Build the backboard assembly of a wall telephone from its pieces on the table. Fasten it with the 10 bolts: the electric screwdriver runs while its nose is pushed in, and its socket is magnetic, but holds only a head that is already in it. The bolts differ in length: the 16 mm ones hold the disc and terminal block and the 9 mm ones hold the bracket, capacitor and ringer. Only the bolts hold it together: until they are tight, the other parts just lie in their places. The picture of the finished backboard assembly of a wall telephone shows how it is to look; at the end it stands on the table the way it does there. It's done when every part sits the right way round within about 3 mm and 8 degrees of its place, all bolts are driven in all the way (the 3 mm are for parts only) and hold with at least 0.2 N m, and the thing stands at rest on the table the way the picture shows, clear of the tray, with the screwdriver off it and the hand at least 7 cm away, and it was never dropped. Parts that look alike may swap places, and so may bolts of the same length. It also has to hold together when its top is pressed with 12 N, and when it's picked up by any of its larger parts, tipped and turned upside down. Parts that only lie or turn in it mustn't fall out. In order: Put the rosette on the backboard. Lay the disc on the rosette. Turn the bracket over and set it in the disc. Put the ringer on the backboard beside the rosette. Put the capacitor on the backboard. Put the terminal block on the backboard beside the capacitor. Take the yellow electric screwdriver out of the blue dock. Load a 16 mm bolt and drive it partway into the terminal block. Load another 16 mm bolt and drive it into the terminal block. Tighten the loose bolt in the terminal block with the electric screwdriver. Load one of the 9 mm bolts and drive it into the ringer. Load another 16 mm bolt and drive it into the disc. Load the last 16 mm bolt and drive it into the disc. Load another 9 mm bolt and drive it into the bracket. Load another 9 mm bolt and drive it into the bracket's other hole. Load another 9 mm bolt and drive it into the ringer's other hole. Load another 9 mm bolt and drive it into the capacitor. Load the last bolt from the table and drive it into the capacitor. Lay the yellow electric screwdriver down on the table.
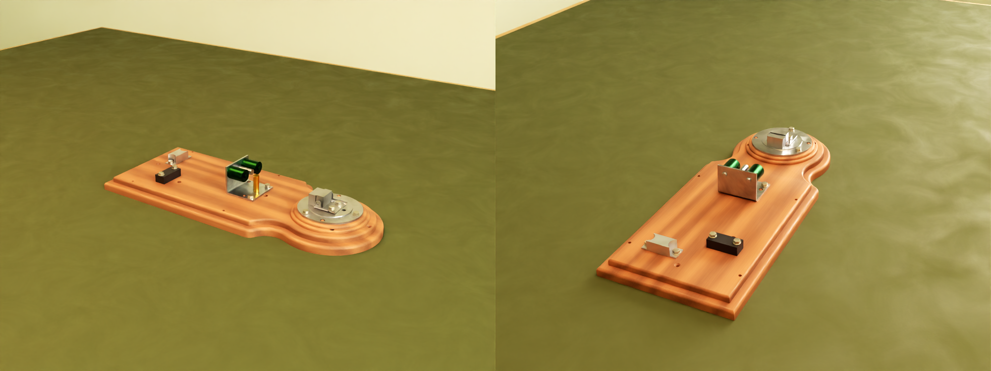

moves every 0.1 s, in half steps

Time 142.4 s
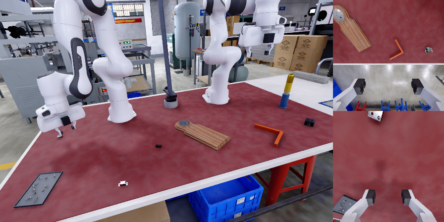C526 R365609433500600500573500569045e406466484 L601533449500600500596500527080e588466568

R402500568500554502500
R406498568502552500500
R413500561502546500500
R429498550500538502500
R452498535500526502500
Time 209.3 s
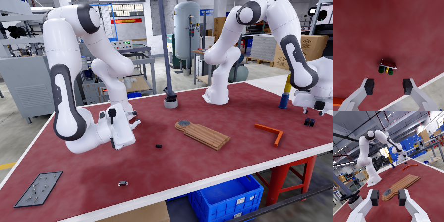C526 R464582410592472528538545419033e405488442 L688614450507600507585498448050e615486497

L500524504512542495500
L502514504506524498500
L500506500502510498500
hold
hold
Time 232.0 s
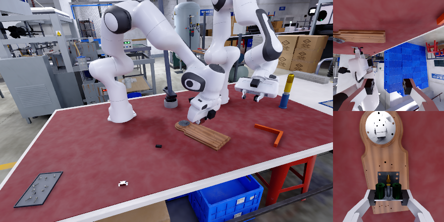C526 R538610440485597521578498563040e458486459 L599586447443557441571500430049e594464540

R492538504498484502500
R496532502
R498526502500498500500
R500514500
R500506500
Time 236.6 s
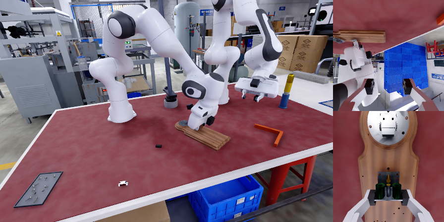C526 R537619441482597519573500568040e461490457 L599586447443557441571500430049e594464540

R500510500
R500510500
R500508500
R500508500
R500510500
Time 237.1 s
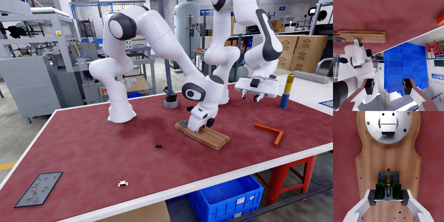C526 R537621441483597519573500568040e462492456 L599586447443557441571500430049e594464540

R498512502
hold
R498510502
hold
R498508502
hold
hold
hold
R498510502
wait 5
Re511500511
hold
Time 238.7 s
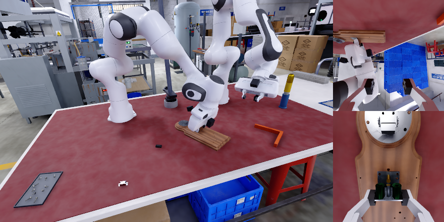C526 R537622440482597519573500568040e463491457 L599586447443557441571500430049e594464540

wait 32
R498508502
R498506502
R498502502
R498498502
hold
R500496500
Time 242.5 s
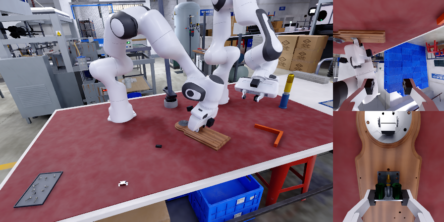C526 R537621441483597519573500568040e463491458 L599586447443557441571500430049e594464540

R500496500
hold
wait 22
R500498500
R498496502
R498494502498500498500
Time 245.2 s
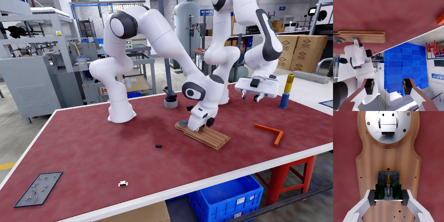C526 R537621441482597519573500568040e463490458 L599586447443557441571500430049e594464540

hold
R500496500
hold
R500498500
hold
hold
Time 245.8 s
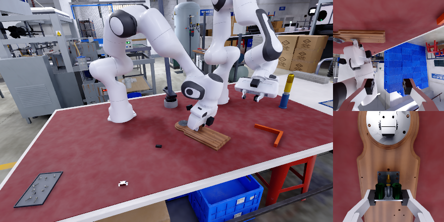C526 R537620441483597518573500568040e462490459 L599586447443557441571500430049e594464540

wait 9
R500502500
R500506500
R502508500
R502508500
R500508500
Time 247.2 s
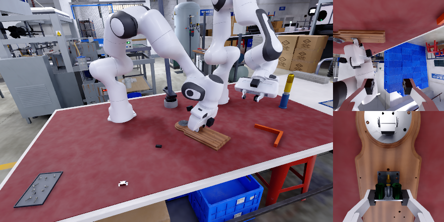C526 R537621441483597518573500568040e463491458 L599586447443557441571500430049e594464540

R500510500
R500510500
hold
hold
R498508502
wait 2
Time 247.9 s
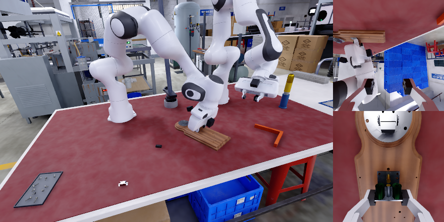C526 R537622441483597518573500568040e463491458 L599586447443557441571500430049e594464540

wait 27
R498508502500500500514
R498508502500500500510
hold
hold
hold
R500496500
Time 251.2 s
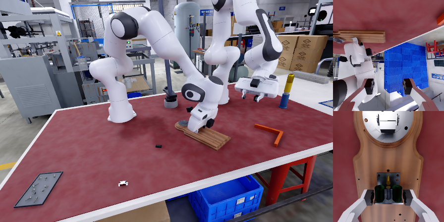C526 R537623441483597518573500568050e464491458 L599586447443557441571500430049e594464540

R502494500
R502484496
R502476494
R506466494
R508464494
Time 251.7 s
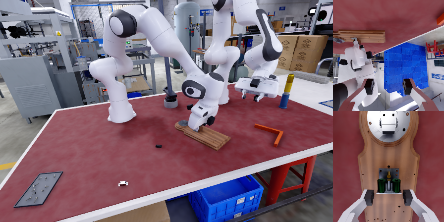C526 R538618440483597518573500568050e462489459 L599586447443557441571500430049e594464540

R506466494
R504474496
R502486500
hold
hold
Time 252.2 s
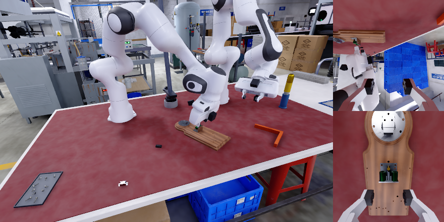C526 R539612439483597518573500568050e460487461 L599586447443557441571500430049e594464540

hold
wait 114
R496500496
R487500489500498500500
R473500476498496498495
R454500461498494496500
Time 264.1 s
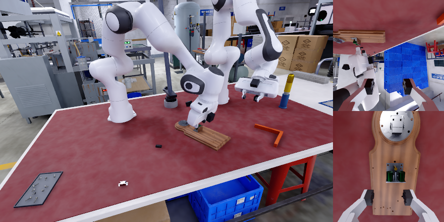C526 R535612436484597517571500570050e459486460 L599586447443557441571500430049e594464540

R437500448498492494500
R424496436498490494500
R418496433498490494500
R418494433498490494500
R418496435496488494500
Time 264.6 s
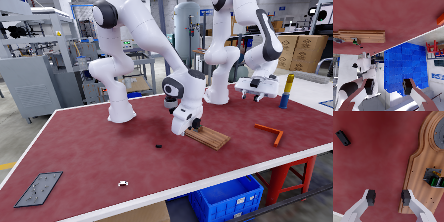C526 R514611419488598513564497577045e449481459 L599586447443557441571500430049e594464540

R418496431496488494500
R418498431496490494500
R418496431496490496500
R416494433496488496500
R416496431496490494500
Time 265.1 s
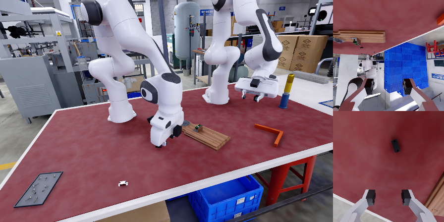C526 R495610402491599509556497583045e439478458 L599586447443557441571500430049e594464540

R416500431496490494500
R418500431496490496500
R420500431496488496500
R418498431496490494500
R416496433496490494500
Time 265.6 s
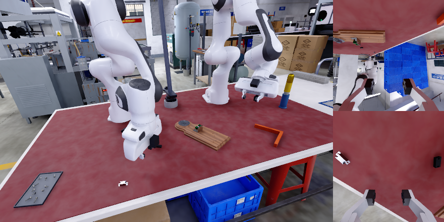C526 R470610382496600505546498589045e431479454 L599586447443557441571500430049e594464540

R418494433496490496500
R422494434496490496500
R426494438494490496500
R441492447494492496500
R460496464
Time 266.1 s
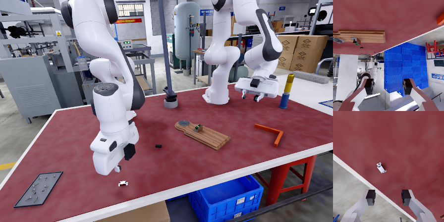C526 R453608367500600501538500593045e423481449 L599586447443557441571500430049e594464540

R477498479498498500500
hold
hold
R500500500500500500500
hold
hold
